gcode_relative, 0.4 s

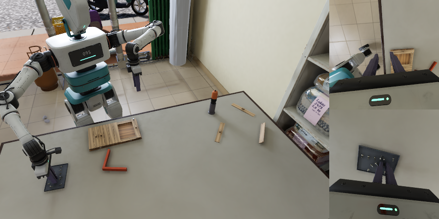R 539 -464 781, 0 0 -100, 92 -39 0, 10. L 400 171 993, 1 0 -100, 95 -31 0, 43. Base. Camera 1353 -382 1761, -58 47 -66, 64 77 -2

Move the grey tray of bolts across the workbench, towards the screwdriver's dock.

T1 G91 G1 X0.1 Y-0.9 Z19.6
